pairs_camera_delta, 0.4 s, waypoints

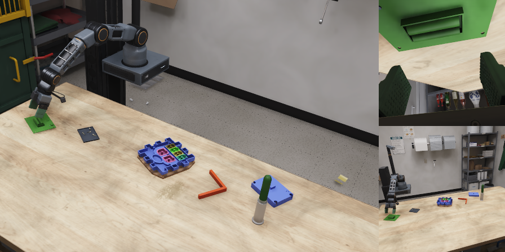R -744 -74 2044, -45 86 24, 56 49 -67, 84. Base. Camera 1964, 8 -83 -55

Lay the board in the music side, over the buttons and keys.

position x=-7 y=+42 z=+30 rotation rx=+0.4 ry=-0.1 rz=+0.2 | base forward=+0 left=+0 turn_left=+0.0
